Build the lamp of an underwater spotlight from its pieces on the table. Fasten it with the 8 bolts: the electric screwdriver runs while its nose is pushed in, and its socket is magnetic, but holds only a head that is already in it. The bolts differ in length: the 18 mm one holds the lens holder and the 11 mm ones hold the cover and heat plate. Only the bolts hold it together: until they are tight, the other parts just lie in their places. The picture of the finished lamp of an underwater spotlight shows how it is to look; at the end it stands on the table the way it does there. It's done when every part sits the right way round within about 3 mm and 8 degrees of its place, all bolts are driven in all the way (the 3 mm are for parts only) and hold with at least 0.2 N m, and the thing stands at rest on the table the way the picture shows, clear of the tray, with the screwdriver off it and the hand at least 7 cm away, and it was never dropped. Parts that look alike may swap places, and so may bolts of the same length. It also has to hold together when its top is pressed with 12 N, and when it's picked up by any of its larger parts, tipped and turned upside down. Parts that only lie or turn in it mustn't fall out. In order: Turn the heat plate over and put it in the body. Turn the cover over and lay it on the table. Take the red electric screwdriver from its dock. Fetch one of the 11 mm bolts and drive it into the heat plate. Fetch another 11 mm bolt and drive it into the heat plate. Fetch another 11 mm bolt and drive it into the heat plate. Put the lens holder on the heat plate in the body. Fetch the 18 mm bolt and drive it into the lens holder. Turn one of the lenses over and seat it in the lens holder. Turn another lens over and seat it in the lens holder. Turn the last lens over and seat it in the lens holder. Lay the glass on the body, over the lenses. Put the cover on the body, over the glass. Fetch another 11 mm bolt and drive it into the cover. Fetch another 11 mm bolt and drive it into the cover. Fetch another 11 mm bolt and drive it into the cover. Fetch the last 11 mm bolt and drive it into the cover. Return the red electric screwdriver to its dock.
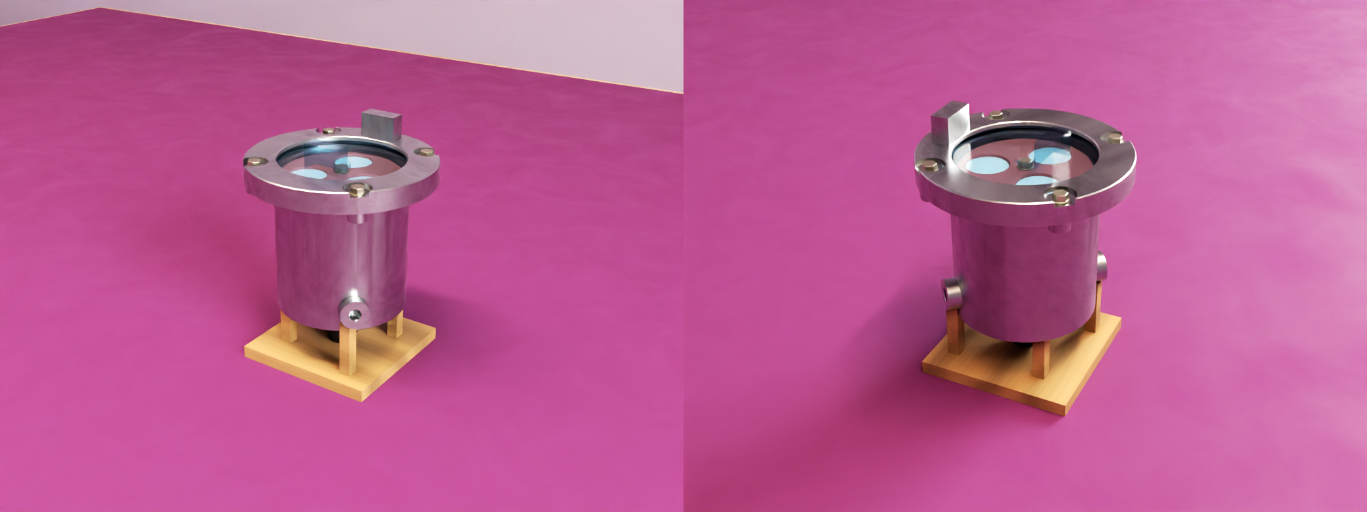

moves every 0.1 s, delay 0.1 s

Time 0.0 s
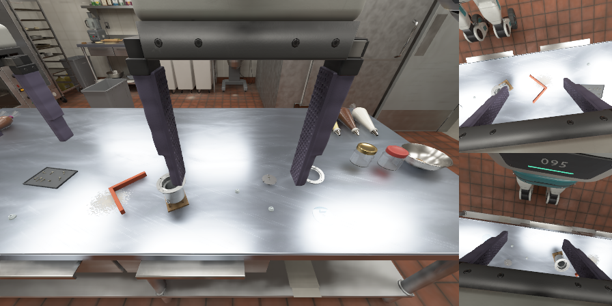C536 R501536292498600499400498501128e567503295 L403545326497600499400497500128e382490255 E500537

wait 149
L499500501
L497501502502501500500
L495503503504502501500
L493504505506503502500
L492504507507505502500e493503490
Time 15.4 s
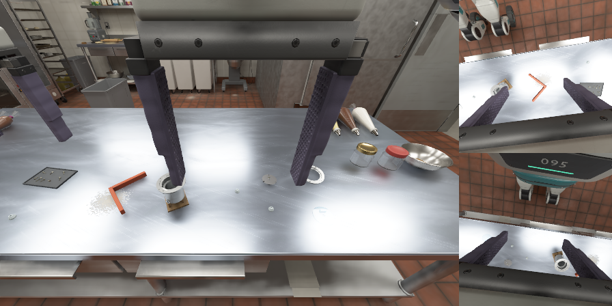C536 R501536292498600499400498501128e567503295 L402545327496600502400496502128e381491254 E500537

L491505509509506502500
L490506510511507502500e490506486
L490506512512509503500
L491505514514510504500e488510483
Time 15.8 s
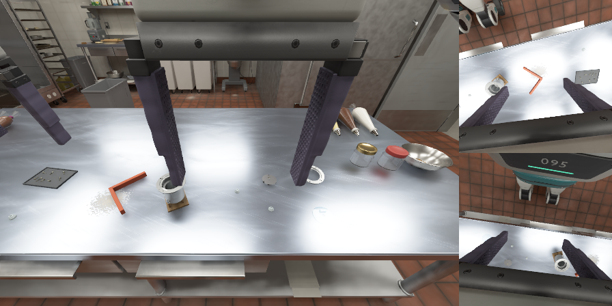C536 R501536292498600499400498501128e567503295 L398548331494598516401492510128e377493249 E500537

L494505516516512504500
L498503518517515505500e486515481
L503501520519517507500e488515481
L510498520521519508500e487518482
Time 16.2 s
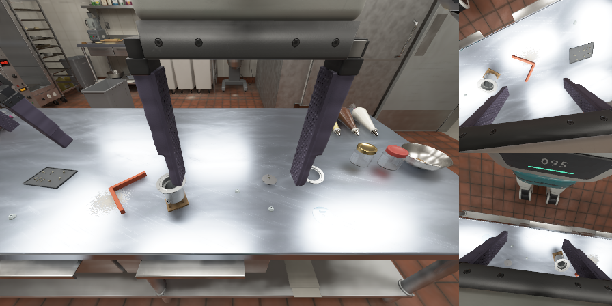C536 R501536292498600499400498501128e567503295 L395550338493591540405482526128e371499241 E500537

L518493521523522509500e487520483
L524485521525524512500e489519485
L527474520527526516500e493514486
L527461519529526522500e497507486
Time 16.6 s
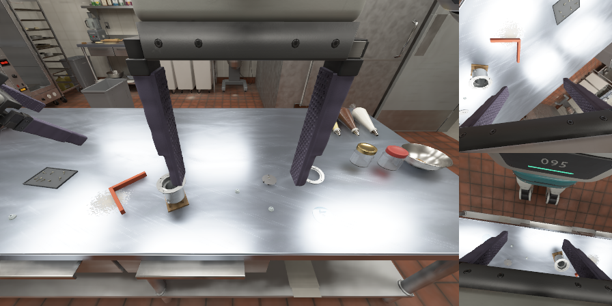C536 R501536292498600499400498501128e567503295 L402547347499571570422456544128e366507234 E500537

L526453516531525527500e499501487
L524450512531524530500e500499487
L523453507530524532500e500502487
L521462502530524531500e497510489
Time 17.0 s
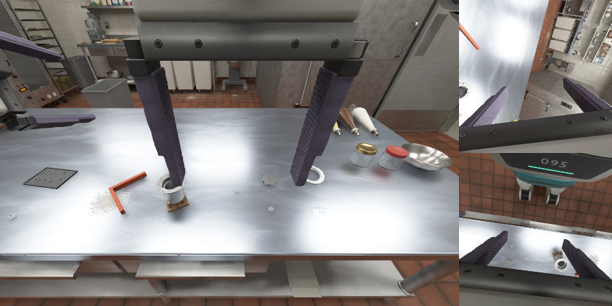C536 R501536292498600499400498501128e567503295 L413527354511534593467413536128e365508228 E500537

L520472499529523529500
L521483495528522527500
L525491489529523525500
L532491480530524523500
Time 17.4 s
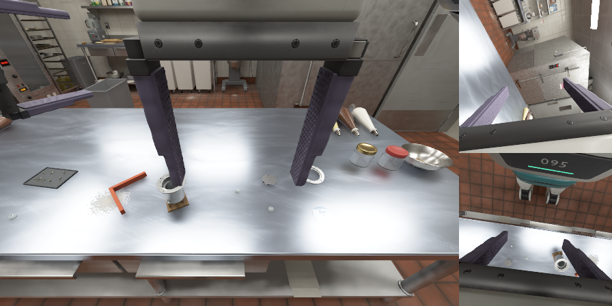C536 R501536292498600499400498501128e567503295 L423515354537503593518402496128e363514225 E500537

L538486469529524518500e493531504
L541482461525524512500e495528505
L542484457520524509500e497524508
L541490454517524509500
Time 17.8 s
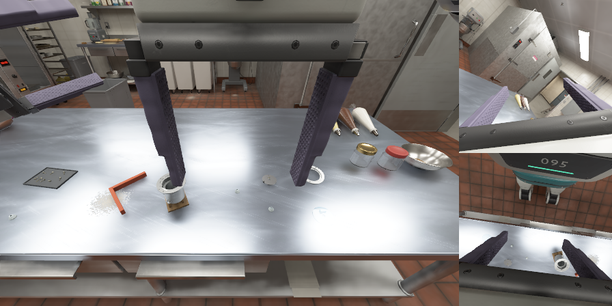C536 R501536292498600499400498501128e567503295 L438508341569481569533422446128e360528226 E500537

L539498452516525510500
L537507451515525513500
L534517452513524516500e500516519
L529525454512523518500e501510520
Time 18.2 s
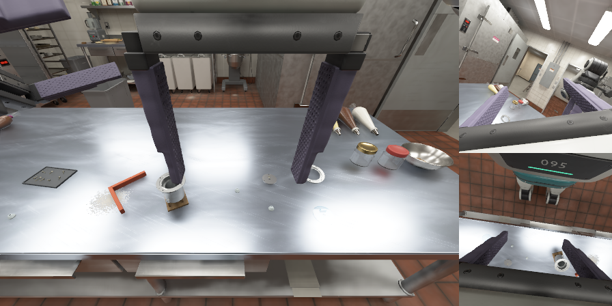C536 R501535292498600499400498501128e567503295 L456507320592482534518444419128e359535232 E500537

Re500501500 L524531457512522520500e502506521
L518538462511521522500
L515543459512523528500e504499527
L510551461513523532500e505491528
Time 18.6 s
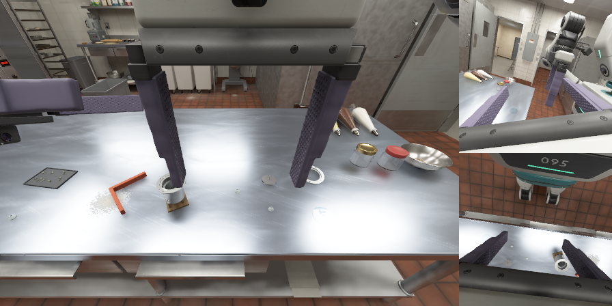C536 R501536292498600499400498501128e567503295 L466519304600502505505461408128e360540239 E500537

Re500502499 L499548475510517528500e505491523
L490544485508513527500
L483540490508511529500e506488521
Re500499500 L479535496507509528500e506484517
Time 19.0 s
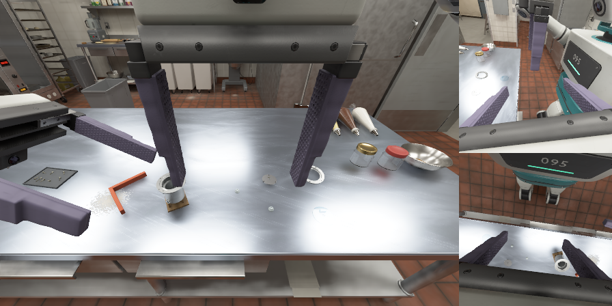C536 R501536292498600499400498501128e567503295 L467540292587545482492476403128e362537249 E500537

L475533500507507527500
L472527505507505526500e506486514
L471520508506503524500
L470515509506502523500e506484509
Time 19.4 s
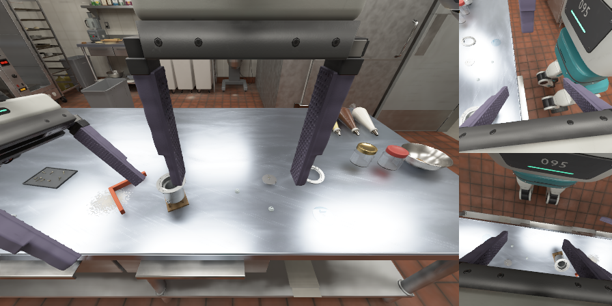C536 R501536291498600499400498501128e567503295 L456555292559578481490483402128e365531256 E500537

L469511510506501522500
L470505510506500520500e505485506
L473502509505499518500
L475500508505498516500e504486503
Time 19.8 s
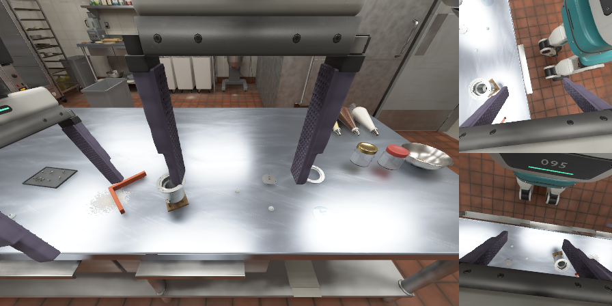C536 R501535291498600499400498501128e567503295 L442559296530594488493490401128e367524259 E500537

L477499508504498514500
L481497507504498512500
L484497505503498510500e504491501
L488497504502499508500
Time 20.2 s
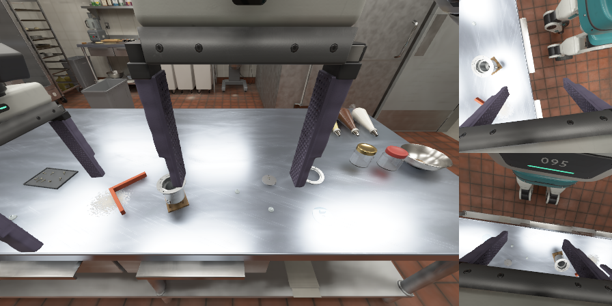C536 R501536292498600499400498501128e567503296 L432560300510599495498495400128e369521261 E500537

L492497503502499505500
L496498501501500503500
L498500500
hold
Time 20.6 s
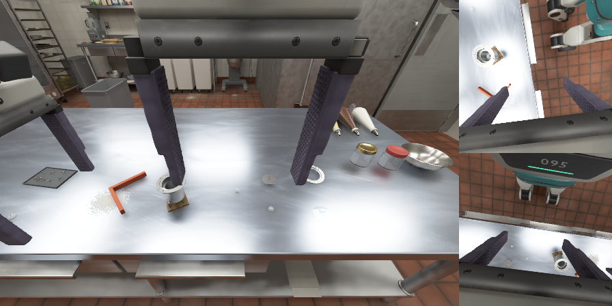C536 R501535292498600499400498501128e567503295 L428558301501600498500498400128e370518261 E500537

hold
L500500500
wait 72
R501502502500502500460 L498501501
R503507508500506501460e510497497 L493505502
R506514516500511502460e520494494 L485511502
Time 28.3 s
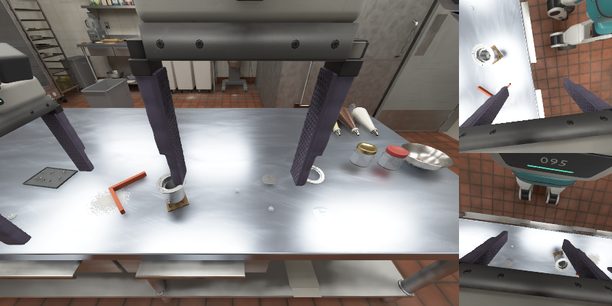C536 R501536292498600499400498503128e567503295 L427558302501600498500498400128e370518261 E500537

R510522524500516502500e527492490 L477518502
R513528530500521503500e528496490 L469523504
R514530534500524504500 L465526506
R514531535500525504500 L464527507
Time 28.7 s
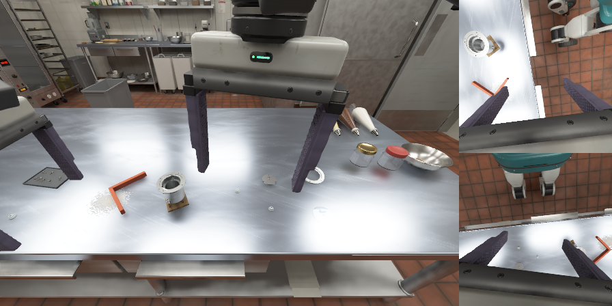C536 R506547303494600500405494531128e578501292 L416567303501600498500498400128e365524255 E500537

R515532536500525503460 L463527507
R515531536500525503467e517515501 L464526506
R515531536499525504500 L466525505501499500500
R515531536499525504500 L471523503
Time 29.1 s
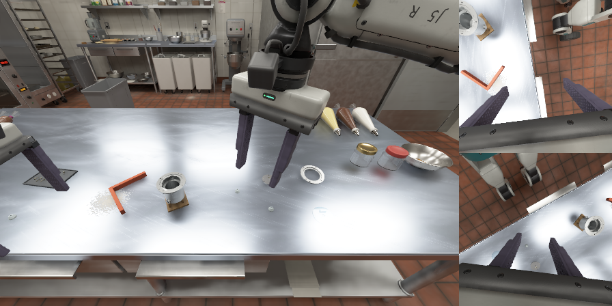C536 R513561319489599502424490565065e586509292 L400579306501600498500498400128e361532245 E500537

R515532537499525503500 L480517503
R514531538498525504500 L488510502
R513531538498525504500
R513530537498524504500 L499500500
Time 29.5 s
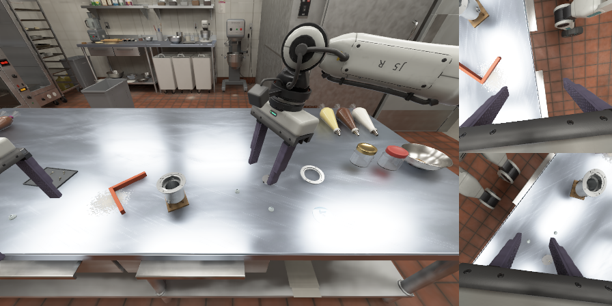C536 R520576335484599503455490589065e591517294 L392586307501600498500498400128e360535240 E500537

R513530536498523504500
R514531534497523504500
R514532534497523504500
R514532534497522504500
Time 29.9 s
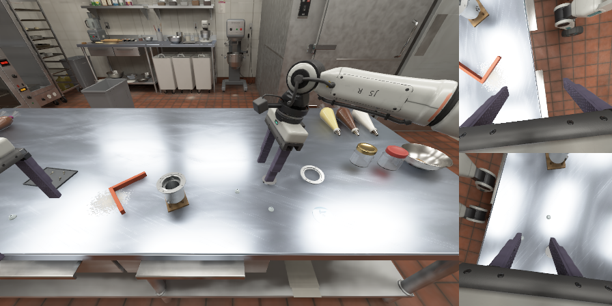C536 R526589350480598505491493599065e591525296 L392585307501600498500498400128e360535240 E500537

R514532534497521503500
R514532534497520503500
R514529532498517503500
R512527527498514503500
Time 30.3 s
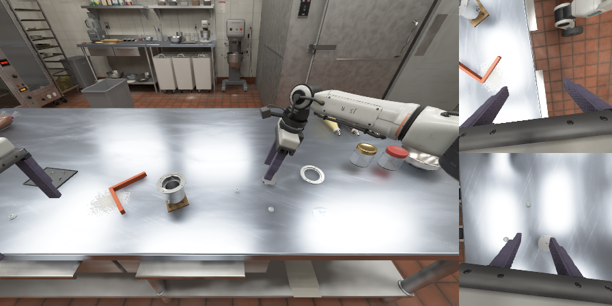C536 R532604365477597506523500597065e587534299 L392585307501600498500498400128e360535240 E500537

R508524521499511502500
R504521514500507501500
R501516507
R500511502
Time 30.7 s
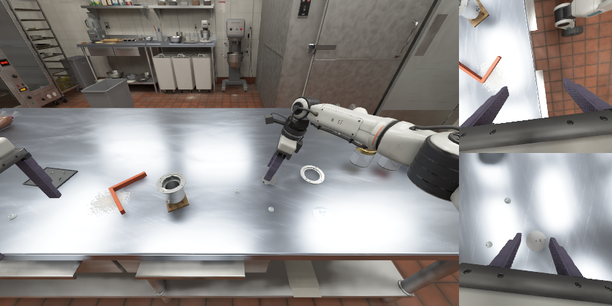C536 R536614373475597507536503593065e580541301 L392585307501600498500498400128e360535240 E500537

hold
hold
hold
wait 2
R500500500
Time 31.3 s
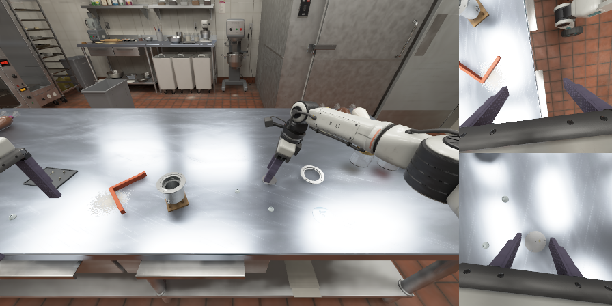C536 R536616373475597508536502593065e580543301 L392585307501600498500498400128e360535240 E500537

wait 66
R500503500
R500507500
R501509500
R501509500500501500500
R500509500
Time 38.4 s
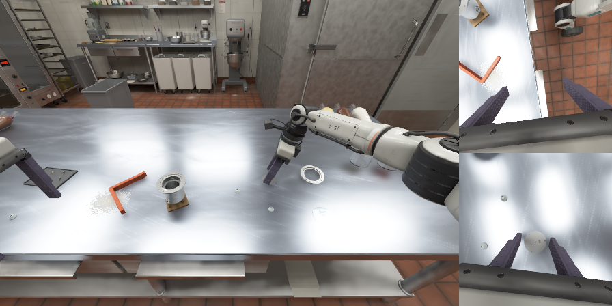C536 R536619373475597508536502593065e579544301 L392585307501600498500498400128e360535240 E500537

R500508500
R500507501
R500505500
R500503500
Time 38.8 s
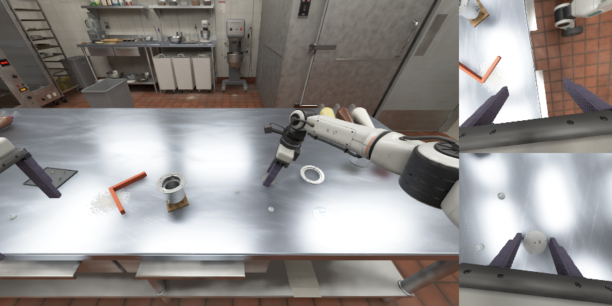C536 R536622373475597508537502593065e579546301 L392585307501600498500498400128e360535240 E500537

hold
hold
R501500500499500500497
hold
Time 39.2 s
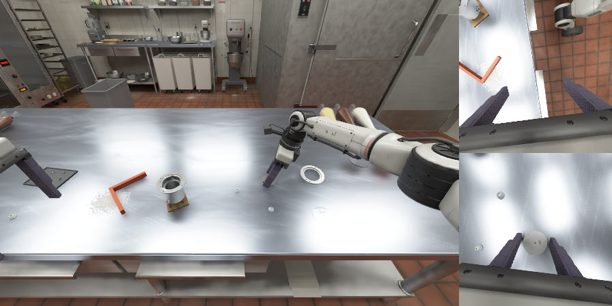C536 R536623373475597508537502593065e579546301 L392585307501600498500498400128e360535240 E500537

R500501500500500500500
R499501500500500500497
R499500500500500500500
R499500500500500500497
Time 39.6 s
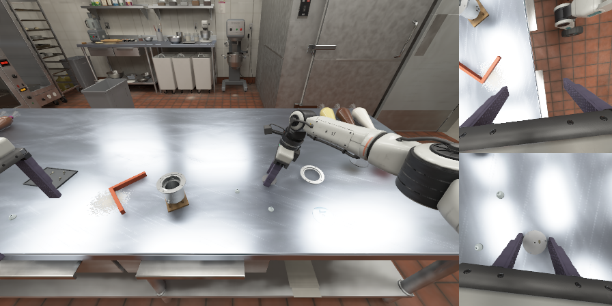C536 R536623373475597507537502593059e578546301 L392585307501600498500498400128e360535240 E500537

hold
R500500500500500500497
hold
hold
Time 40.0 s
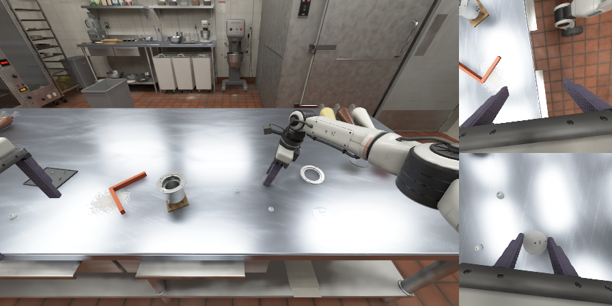C536 R536623373475597508537502593055e578546301 L392585307501600498500498400128e360535240 E500537

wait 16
R500498500 L502499500499500499460
R500492499 L510497501498499496460
R498484496501498503500 L520493502497497492460
R493476487504494511500 L532489504495495487460
R488472477507490518500 L542486506493494483471
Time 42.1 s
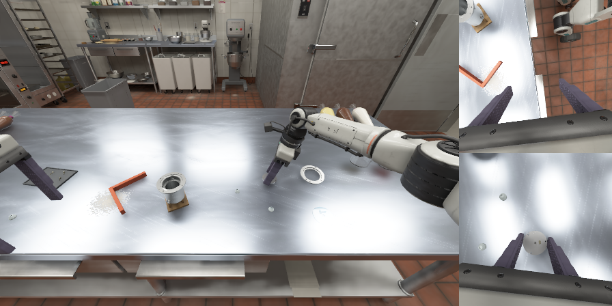C536 R536619372474596508536502593055e581544301 L396584307507600495502495400098e361534242 E500537

R486472471510487522500 L549484507492493481500
R483474469511486524500 L552485507491493480500e507492521
R484475468513486525500 L553486507489493479500
R485474468514487525500 L553486508489493479500
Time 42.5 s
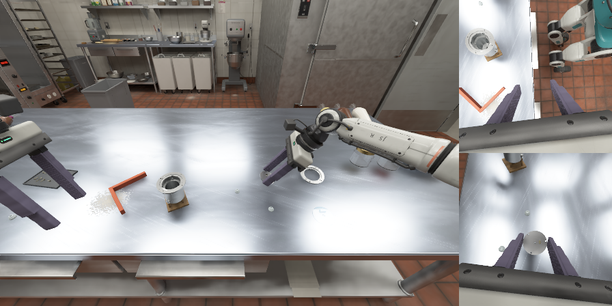C536 R530608361444582514519496598055e603547289 L417577310535592485509481402069e363531251 E500537

R486472467515489525500 L554489508489494479500
R486471467516490525500 L554491509488494479500
R486471467518491524500 L553493509487494480500
R487471466519492524500 L553494508487494480500e510507520
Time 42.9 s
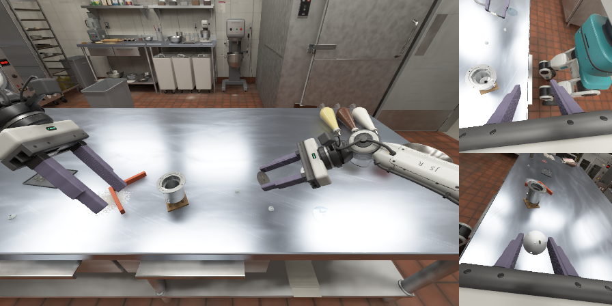C536 R523596347417552518506477597055e618556273 L441572314564573474509460409069e367531261 E500537

R488470465519494524500e512521466 L553495508487495480500
R489470465519496524500 L553496509487495480500
R489469464519497524500 L551498509487496481500
R490471464518498523500 L549500510487497482500
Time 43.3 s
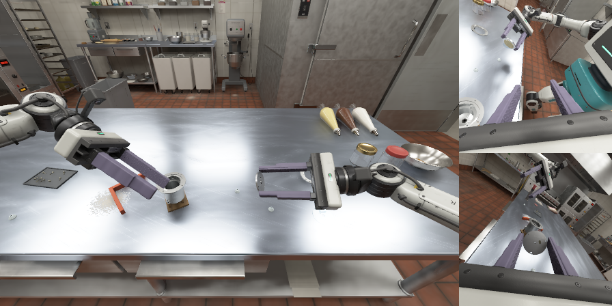C536 R518584332403514520511451587055e624565257 L465570317583544467500440420069e373535272 E500537

R490474468516500519500 L549502511488497483500
R490480474512500515500 L547504510489497484500
R490488486507500509500 L544504507490498486500
R492496496503500504500 L541504505491499489500
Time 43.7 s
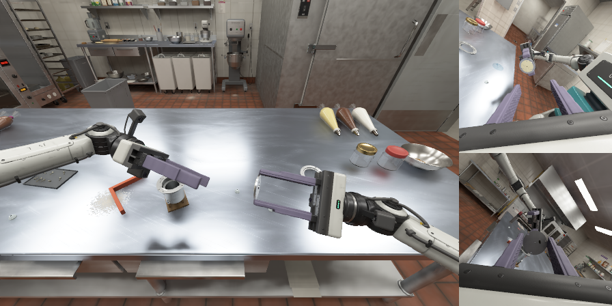C536 R513573318403482519526437573055e622576246 L487571321592514464486427433069e382546283 E500537

R495499499 L536504502494499492500
L529503498497499495500
L520501496
L514500495499500499500
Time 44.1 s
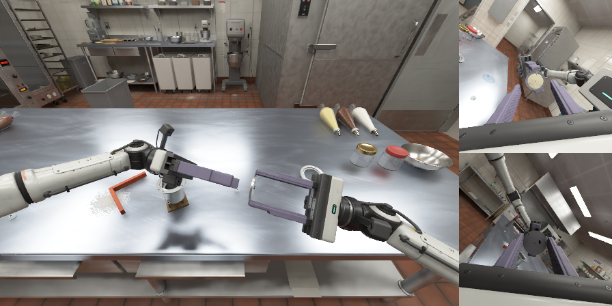C536 R511571317404478519528436571055e621579245 L503572322593499464476423440069e392555289 E500537

L510501496e503499503
Re502498502 L507501497
L504500499
hold
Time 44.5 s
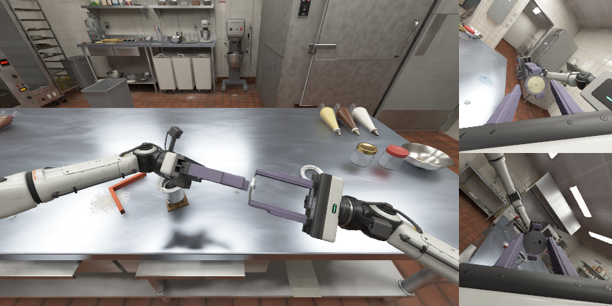C536 R510571317404479519528436572055e621578246 L508572320593497464475423441069e393555290 E500537

hold
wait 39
L501500499
L504499498501500500500
L507499497
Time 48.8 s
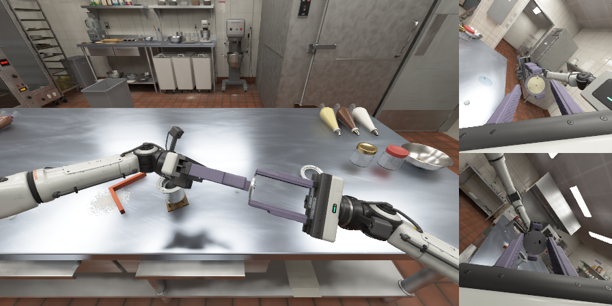C536 R511571317404479519528436571055e621578246 L508572320593498464476423441069e394555290 E500537

L507499497501500501500
L506499498
L505499498
L503500497
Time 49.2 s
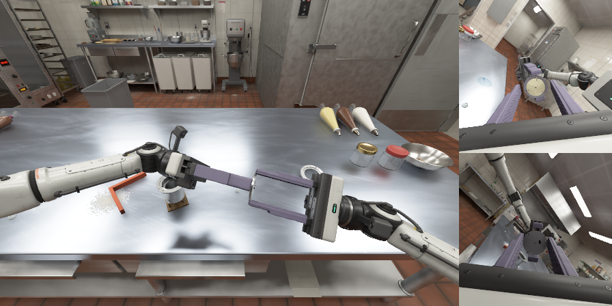C536 R511571317404479519528436571055e621578246 L511571319593499464476424440069e394555291 E500537

hold
L500500500
L500500501500500500497
hold
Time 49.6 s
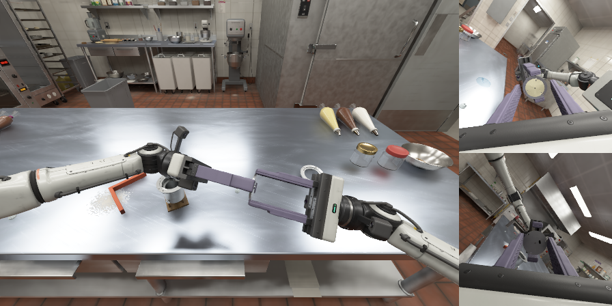C536 R511571317404479519528436571055e621578246 L512571318593499464476424440069e395555291 E500537

hold
hold
L500500500500500500497
hold
